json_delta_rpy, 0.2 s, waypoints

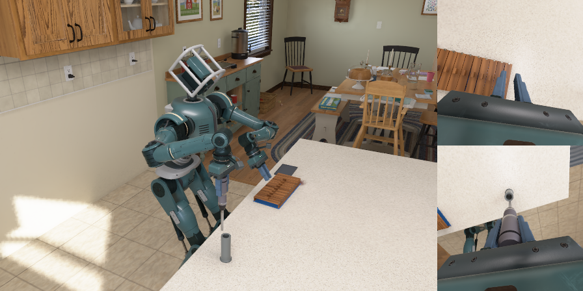R 461 -477 306, -1 0 -100, -7 -100 0, 32. L 460 -25 154, 58 -2 -81, -4 -100 -1, 18. Base. Camera 1035 -1514 985, -45 80 -39, 87 49 0

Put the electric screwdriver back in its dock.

{"right": {"position": {"x": 13.0, "y": -0.7, "z": -17.8}, "rotation": {"roll": -0.1, "pitch": -0.1, "yaw": -0.4}, "grip": 0.00}, "left": {"position": {"x": -0.1, "y": 0.3, "z": -0.2}}, "base": {"forward": 0.0, "left": 0.1, "turn_left": 0.0}}
